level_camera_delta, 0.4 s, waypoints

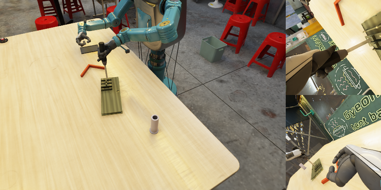R -398 704 1226, 75 19 -63, -65 4 -76, 4, tips 18 33 106, 18 60 108, 6 44 74. L -241 615 894, -25 26 -93, 95 -12 -29, 0, tips 67 -96 78, 21 -31 71, 5 -29 59. Base. Camera 833, 0 71 71, 100 -1 0

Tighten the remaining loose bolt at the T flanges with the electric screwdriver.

R500500500t500500500i500499500m500500499 L521520472519495504500t498500502i500500494m500495498 B500500500
